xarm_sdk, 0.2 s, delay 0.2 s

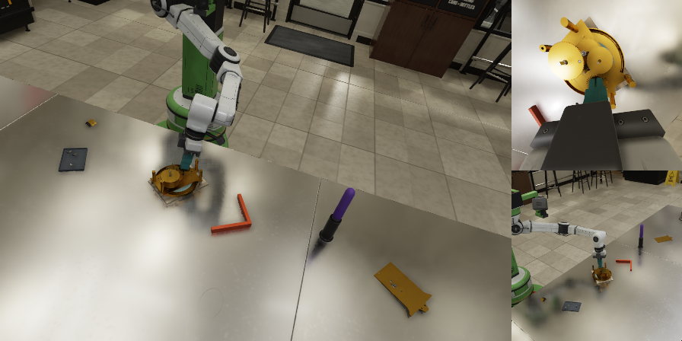R 862 330 77, 17 -15 -97, -87 -48 -8, 1. Base. Camera 1610 657 846, -73 -8 -68, -27 95 17
arm.set_servo_cartesian([861.6, 330.0, 76.9, -175.2, -12.3, -62.3])
arm.set_gripper_position(12)
base.move(0.0, 0.0, 0.0)

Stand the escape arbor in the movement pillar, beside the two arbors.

arm.set_servo_cartesian([861.0, 329.2, 77.7, -184.2, -12.7, -10.3])
arm.set_gripper_position(0)
